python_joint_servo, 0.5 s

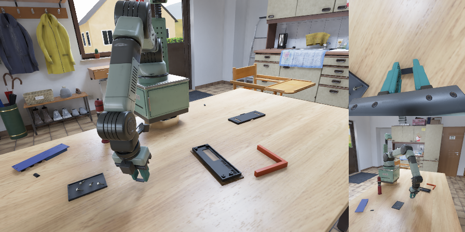R joints 33 67 -7 79 13 55 2, 398 -314 795, -22 26 -94, 75 66 0, 28. Camera 888 -491 1195, -78 50 -37, 56 82 -6
arm.servo_j([0.573, 1.164, -0.128, 1.384, 0.233, 0.956, 0.041])
arm.gripper.move(0.028)

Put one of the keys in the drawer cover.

arm.servo_j([0.397, 1.099, -0.115, 1.435, 0.055, 0.951, -0.097])
arm.gripper.move(0.025)
